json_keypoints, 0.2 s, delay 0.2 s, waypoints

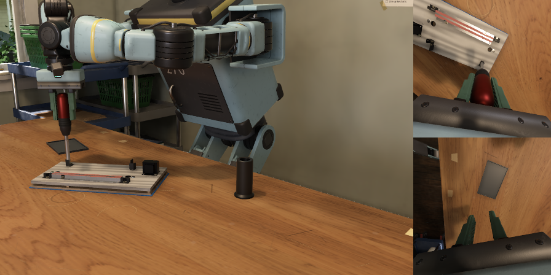R 391 -303 239, 0 0 -100, 94 34 0, 30. L 553 -1 162, 0 0 -100, 70 -71 0, 32. Base. Camera 1118 1070 409, -69 -67 -26, -69 72 0
{"right": {"points": [390.5, -302.4, 359.0, 367.6, -311.2, 238.9, 414.4, -294.4, 239.1]}, "left": {"points": [553.5, -0.6, 281.5, 571.7, -19.9, 161.6, 535.0, 17.5, 161.4]}, "base": [0.0, 0.0, 0.000]}

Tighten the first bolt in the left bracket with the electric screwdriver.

{"right": {"points": [390.5, -304.1, 358.3, 367.5, -311.0, 238.1, 414.5, -294.6, 238.5]}, "left": {"points": [543.1, -9.2, 293.1, 558.0, -24.7, 173.1, 528.2, 5.7, 173.0]}, "base": [-0.2, 0.4, 0.000]}
